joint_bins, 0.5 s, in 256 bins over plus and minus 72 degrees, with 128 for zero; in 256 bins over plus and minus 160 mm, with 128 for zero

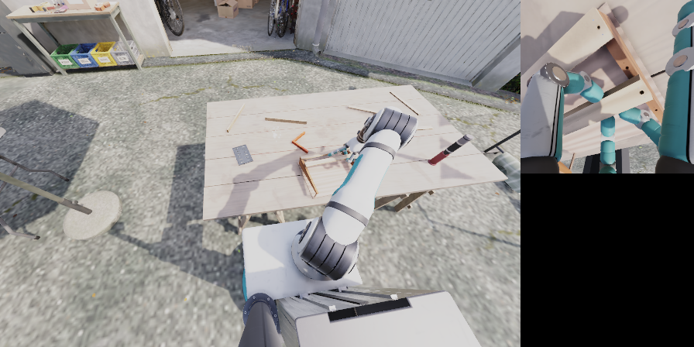R joints 42 63 66 5 54 130, 556 -422 832, -2 10 -99, -100 -9 1, 27, tips 0 -21 132, 102 -33 138, 12 18 132, -12 18 132, -102 -33 138. Torso joints 723. Base. Head -8 58. Camera 11 174 1655, 52 -7 -85, -14 -99 0

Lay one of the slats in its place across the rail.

130 124 135 141 118 114 18 128 128 128 126 129 129 128 128 128 128 127 128 135 130 132 128 128 128 128 128 128
